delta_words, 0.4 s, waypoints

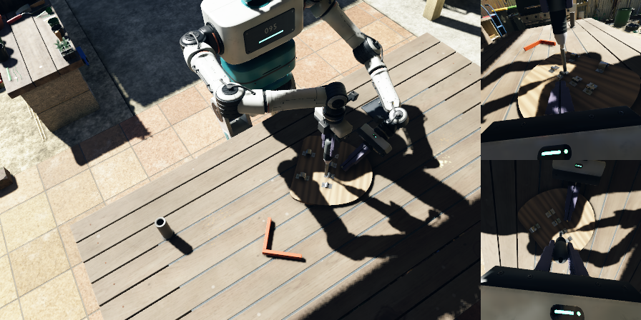R 173 1109 803, 0 100 0, 51 0 -86, 31. L 241 1259 824, -77 45 -46, -51 1 86, 2. Base. Camera 1287, -10 81 57, 99 12 0

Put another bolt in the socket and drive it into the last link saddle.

R left 1 down 7 tipaway 0 close 10 L down 3 tipaway 0 close 2 B500500500
